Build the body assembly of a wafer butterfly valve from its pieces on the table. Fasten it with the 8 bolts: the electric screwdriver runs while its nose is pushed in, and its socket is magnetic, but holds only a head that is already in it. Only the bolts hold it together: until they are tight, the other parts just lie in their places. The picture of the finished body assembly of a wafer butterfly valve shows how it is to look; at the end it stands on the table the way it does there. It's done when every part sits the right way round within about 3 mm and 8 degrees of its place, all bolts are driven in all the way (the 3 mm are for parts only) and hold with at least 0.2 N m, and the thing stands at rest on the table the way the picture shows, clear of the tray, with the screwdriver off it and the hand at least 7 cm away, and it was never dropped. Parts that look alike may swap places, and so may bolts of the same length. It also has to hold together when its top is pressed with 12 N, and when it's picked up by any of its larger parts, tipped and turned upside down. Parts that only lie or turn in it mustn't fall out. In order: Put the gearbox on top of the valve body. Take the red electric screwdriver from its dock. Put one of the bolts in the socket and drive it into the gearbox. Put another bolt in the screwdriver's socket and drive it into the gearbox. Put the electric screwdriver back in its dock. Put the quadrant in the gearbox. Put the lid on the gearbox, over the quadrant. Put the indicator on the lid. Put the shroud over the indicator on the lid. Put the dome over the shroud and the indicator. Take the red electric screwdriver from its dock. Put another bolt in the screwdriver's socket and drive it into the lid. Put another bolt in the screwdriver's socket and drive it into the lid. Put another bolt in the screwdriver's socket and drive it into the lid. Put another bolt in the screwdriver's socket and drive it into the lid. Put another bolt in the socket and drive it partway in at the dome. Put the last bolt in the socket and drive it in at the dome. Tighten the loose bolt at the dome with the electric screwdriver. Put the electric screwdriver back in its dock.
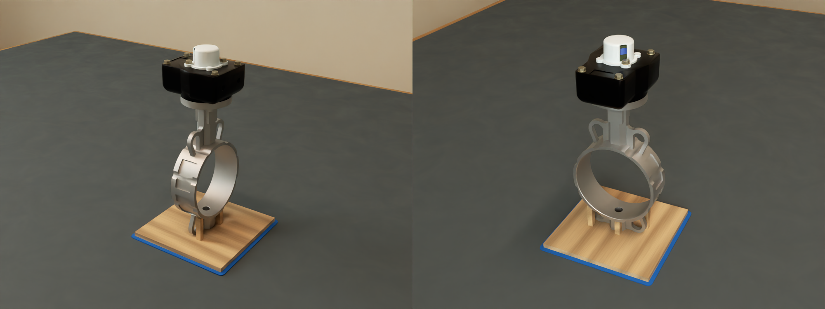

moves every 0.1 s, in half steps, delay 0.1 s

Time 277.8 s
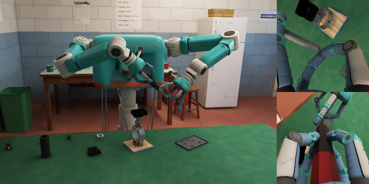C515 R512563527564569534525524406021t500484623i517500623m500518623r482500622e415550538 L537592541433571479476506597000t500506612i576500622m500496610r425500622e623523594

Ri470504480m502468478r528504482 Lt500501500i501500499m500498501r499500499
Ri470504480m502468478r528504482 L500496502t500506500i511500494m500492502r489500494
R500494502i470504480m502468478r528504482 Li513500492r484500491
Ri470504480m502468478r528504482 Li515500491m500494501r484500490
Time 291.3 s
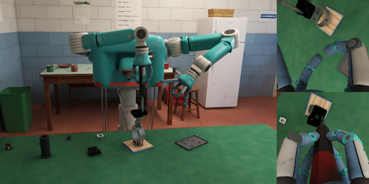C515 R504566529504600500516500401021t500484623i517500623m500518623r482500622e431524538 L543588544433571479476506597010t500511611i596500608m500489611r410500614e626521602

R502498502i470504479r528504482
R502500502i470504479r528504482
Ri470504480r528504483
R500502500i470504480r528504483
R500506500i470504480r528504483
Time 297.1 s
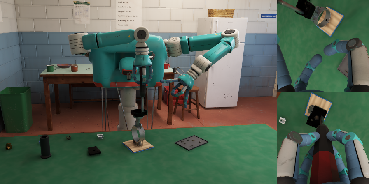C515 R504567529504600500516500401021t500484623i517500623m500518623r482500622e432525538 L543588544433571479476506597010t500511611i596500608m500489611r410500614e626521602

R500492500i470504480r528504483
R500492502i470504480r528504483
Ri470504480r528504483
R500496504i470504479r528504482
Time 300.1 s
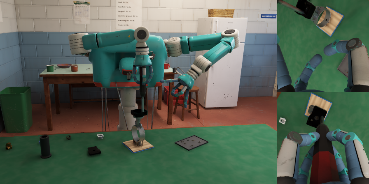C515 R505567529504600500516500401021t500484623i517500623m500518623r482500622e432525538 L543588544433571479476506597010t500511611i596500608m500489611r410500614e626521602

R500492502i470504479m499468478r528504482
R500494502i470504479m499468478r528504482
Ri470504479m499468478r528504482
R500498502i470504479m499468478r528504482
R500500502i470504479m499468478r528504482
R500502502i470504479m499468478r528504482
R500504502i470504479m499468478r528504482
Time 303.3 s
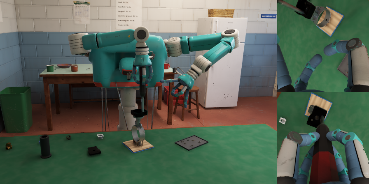C515 R504567529504600500516500401021t500484623i517500623m500518623r482500622e432525538 L543588544433571479476506597010t500511611i596500608m500489611r410500614e626521602

R498492502i470504480m499468478r528504482
R498494502i470504480m499468478r528504482
R500496502i470504480m499468478r528504482
R502498502i470504479m499468478r528504482
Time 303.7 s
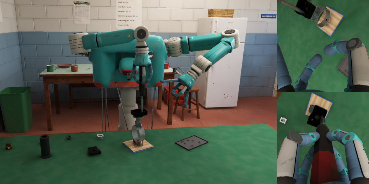C515 R504566529503600500516500401021t500484623i517500623m500518623r482500622e432525538 L543588544433571479476506597010t500511611i596500608m500489611r410500614e626521602

R500500502i470504480m499468478r528504482
R500500502i470504480m499468478r528504482
R500500502i470504480m499468478r528504482
R500500504i470504480m499468478r528504482
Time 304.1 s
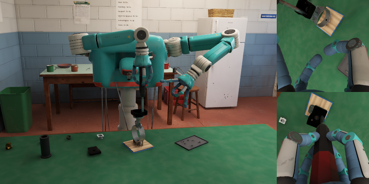C515 R504568529503600500516500401021t500484623i517500623m500518623r482500622e432526538 L543588544433571479476506597010t500511611i596500608m500489611r410500614e626521602

Ri470504480m499468478r528504482
Ri470504480m499468478r528504482
Ri470504480m499468478r528504482
Ri470504480m499468478r528504482
R500494502i470504480m499468478r528504482
Ri470504480m499468478r528504482
Ri470504480m499468478r528504482
Ri470504480m499468478r528504482
Ri470504480m499468478r528504482
Ri470504480m499468478r528504482
Ri470504480m499468478r528504482
Ri470504480m499468478r528504482
Ri470504480m499468478r528504482
Ri470504480m499468478r528504482
Ri470504480m499468478r528504482
Ri470504480m498468478r528504482
Ri470504480m498468478r528504482
Ri470504480m498468478r528504482
Ri470504480m498468478r528504482
R500496502i470504480m498468478r528504482
R500502502i470504480m498468478r528504482
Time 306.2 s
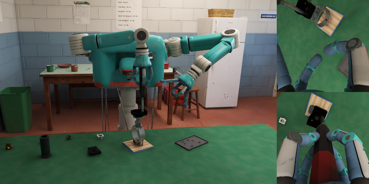C515 R504568529503600500516500401021t500484623i517500623m500518623r482500622e432526538 L543588544433571479476506597010t500511611i596500608m500489611r410500614e626521602

R500506502i470504480m498468478r528504482
R500506502i470504480m498468478r528504482
R500508502i470504479m498468478r528504482
R502508502i470504479m498468478r528504482
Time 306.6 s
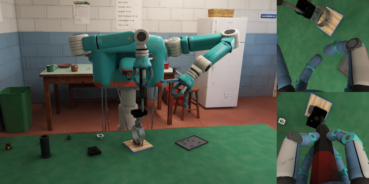C515 R504569529504600500516500401021t500484623i517500623m500518623r482500622e431526538 L543588544433571479476506597010t500511611i596500608m500489611r410500614e626521602

R502506502i470504479m498468478r528504482
R502508502i470504479m498468478r528504482
Ri470504479m498468478r528504482
R500508502i470504480m498468478r528504483
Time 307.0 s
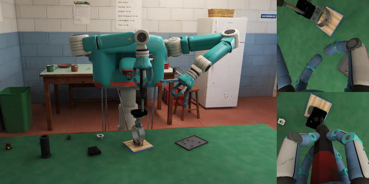C515 R505570529504600500516500401021t500484623i517500623m500518623r482500622e432527538 L543588544433571479476506597010t500511611i596500608m500489611r410500614e626521602

Ri470504480m498468478r528504483
Ri470504480m498468479r528504483
Ri470504480m498468479r528504483
Ri470504480m498468479r528504483
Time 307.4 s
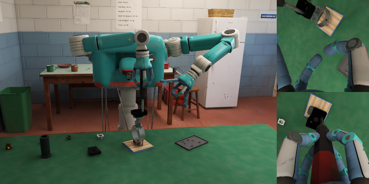C515 R505570529504600500516499401021t500484623i517500623m500518623r482500622e432527538 L543588544433571479476506597010t500511611i596500608m500489611r410500614e626521602

Ri470504480m498468479r528504483
Ri470504480m498468479r528504483e502532498
Ri470504480m498468479r528504483
Ri470504480m498468478r528504483
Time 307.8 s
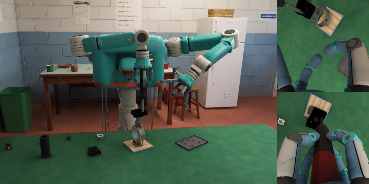C515 R505570529504600500516499401021t500484623i517500623m500518623r482500622e432529538 L543588544433571479476507597010t500511611i596500608m500489611r410500614e626522602

Ri470504480m498468479r528504483
Ri470504480m498468479r528504483
Ri470504480m498468479r528504483
Ri470504480m498468479r528504483
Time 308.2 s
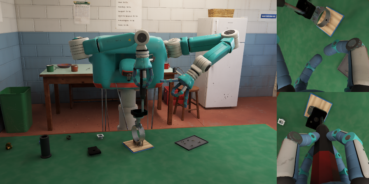C515 R505570529504600500516499401021t500484623i517500623m500518623r482500622e432531538 L543588544433571479476507597010t500511611i596500608m500489611r410500614e626522602

Ri470504479m498468478r528504483
Ri470504479m498468478r528504483
Ri470504479m498468478r528504483
Ri470504480m498468479r528504483
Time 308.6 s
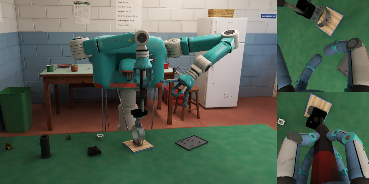C515 R505570529504600500516499401021t500484623i517500623m500518623r482500622e432531538 L543588544433571479476506597010t500511611i596500608m500489611r410500614e626522602

R500506502i470504480m498468479r528504483
Ri470504479m498468478r528504483
Ri470504479m498468478r528504483
Ri470504479m498468478r528504483
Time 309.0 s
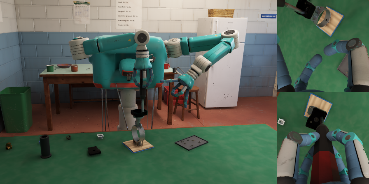C515 R505570529504600500516499401021t500484623i517500623m500518623r482500622e432531538 L543588544433571479476506597010t500511611i596500608m500489611r410500614e626522602

Ri470504479m498468478r528504483
R498506502i470504479m498468478r528504483
Ri470504479m498468478r528504483
Ri470504479m498468478r528504483
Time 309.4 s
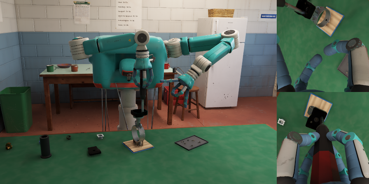C515 R505571529504600500516499401021t500484623i517500623m500518623r482500622e432531538 L543588544433571479476506597010t500511611i596500608m500489611r410500614e626522602

Ri470504479m498468478r528504483
R500506500i470504479m498468478r528504483
Ri470504479m498468478r528504483
R500506502i470504479m498468478r528504483
